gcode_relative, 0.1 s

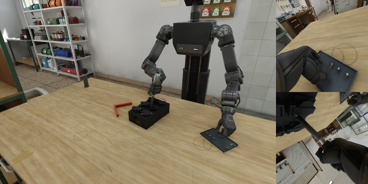R 659 -21 203, 96 -27 7, 28 92 -28, 0, tips 30 53 86, 17 30 60, 5 26 63, -7 22 59, -18 23 58. L 598 351 26, 20 -28 -94, -81 -58 0, 6, tips 14 -26 91, 15 -53 92, 5 -37 62, -9 -34 55, -18 -33 50. Base. Camera 1338 426 577, -72 -55 -42, -59 81 -5

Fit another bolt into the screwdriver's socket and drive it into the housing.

T1 G91 G1 X1.7 Y-2.3 Z-1.2 A1.0 B0.8 C0.0 S0.0
T1 M100 (little) 0.6 0.9 -1.1
T2 G91 G1 X0.0 Y0.0 Z0.0 A0.0 B0.0 C0.0 S5.6
